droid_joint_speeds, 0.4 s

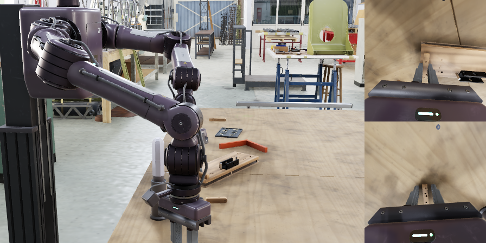R joints 78 67 -102 62 -67 6 36, 469 -549 775, 0 0 -100, -78 62 0, 32. L joints 83 1 -105 82 -65 -15 136, 463 -98 801, 20 -13 -97, 55 84 0, 12. Torso joints 698. Base. Camera 558 -1449 1265, -10 97 -22, 99 10 0

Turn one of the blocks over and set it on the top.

[0.00, 0.00, 0.00, -0.01, 0.00, 0.00, 0.00, 1.00, 0.00, 0.00, 0.00, 0.00, 0.00, 0.00, 0.00, 1.00, 0.000, 0.000, 0.000, 0.000]
